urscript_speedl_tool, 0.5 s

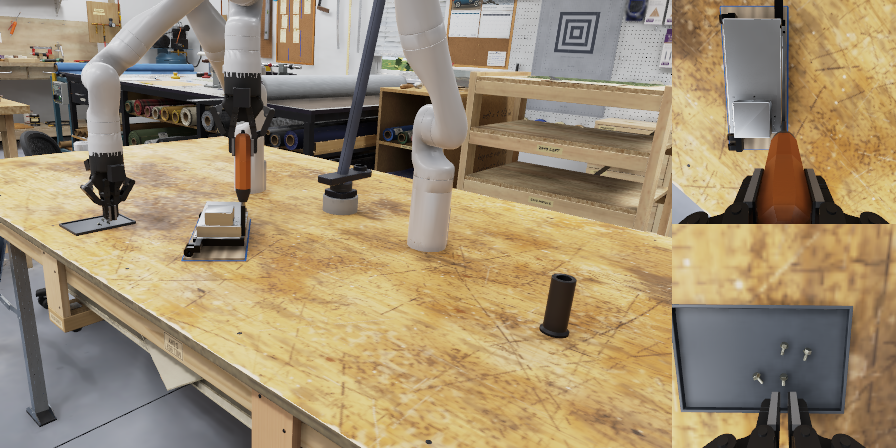R -528 402 1271, -1 100 0, 67 0 75, 6. L -187 204 1152, 0 100 0, 99 0 11, 32. Camera 1203, 1 31 95, 100 -5 0

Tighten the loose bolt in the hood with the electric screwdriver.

speedl(in_tool([-0.001, -0.002, 0.018, 0.00, 0.00, 0.04]), a=5) # right
rq_move(233) # right
speedl(in_tool([0.000, 0.000, 0.000, 0.00, 0.00, 0.00]), a=5) # left
rq_move(254) # left
